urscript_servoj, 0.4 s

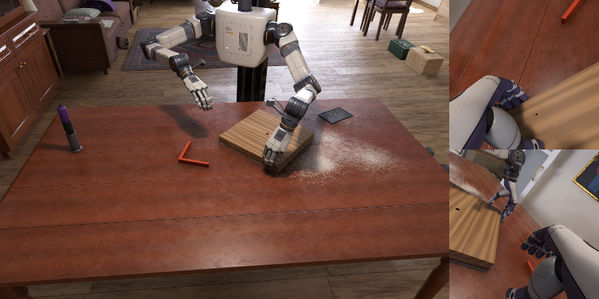R joints 78 29 -78 94 80 -39 2, 593 60 160, 15 33 -93, 44 82 36, 66, tips 15 7 125, 21 87 126, 4 87 126, -13 87 121, -28 90 109. L joints 56 39 -26 57 59 -87 -11, 652 398 59, -30 -12 -95, -93 24 27, 65, tips 15 -6 125, 21 -86 125, 3 -86 126, -13 -88 122, -27 -89 109. Torso joints 593. Base. Camera 1621 661 856, -70 -35 -62, -44 90 0
servoj([1.3544, 0.5050, -1.3611, 1.6389, 1.3877, -0.6788, 0.0267]) # right
rq_move(81) # right
set_thumb([0.015, 0.007, 0.125]) # right
set_index([0.021, 0.087, 0.126]) # right
set_middle([0.004, 0.087, 0.126]) # right
set_ring([-0.013, 0.087, 0.121]) # right
set_little([-0.028, 0.090, 0.109]) # right
servoj([0.9815, 0.6738, -0.4537, 0.9995, 1.0361, -1.5155, -0.1869]) # left
rq_move(81) # left
set_thumb([0.015, -0.006, 0.125]) # left
set_index([0.021, -0.086, 0.125]) # left
set_middle([0.003, -0.086, 0.126]) # left
set_ring([-0.013, -0.088, 0.122]) # left
set_little([-0.027, -0.089, 0.109]) # left
set_torso([0.593])
set_base([0.000, 0.000, 0.0000])

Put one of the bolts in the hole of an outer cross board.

servoj([1.3549, 0.5050, -1.3614, 1.6405, 1.3856, -0.6792, 0.0293]) # right
set_thumb([0.015, 0.006, 0.124]) # right
set_ring([-0.012, 0.087, 0.121]) # right
servoj([0.9348, 0.7719, -0.4006, 1.2173, 1.0634, -1.6093, -0.0501]) # left
set_thumb([0.014, -0.006, 0.125]) # left
set_index([0.021, -0.087, 0.125]) # left
set_middle([0.004, -0.087, 0.125]) # left
set_little([-0.028, -0.090, 0.109]) # left
set_base([0.000, 0.000, -0.0005])
